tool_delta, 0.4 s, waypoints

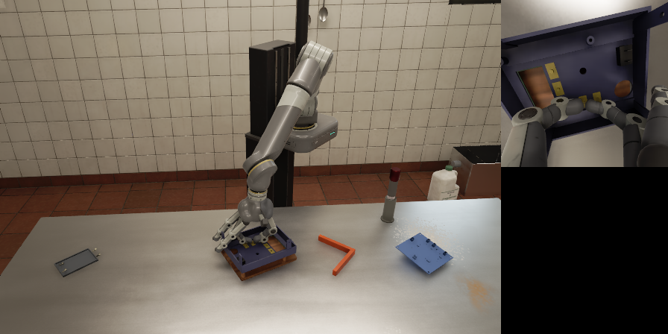R -8 849 1070, -10 99 -3, -97 -10 -22, 2, tips 0 -14 157, 30 117 163, 0 11 161, -30 116 164. Base. Camera 883, -1 47 88, 100 2 0

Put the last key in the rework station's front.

R501500499500500500507t500495501i500501500m500503500r500500500
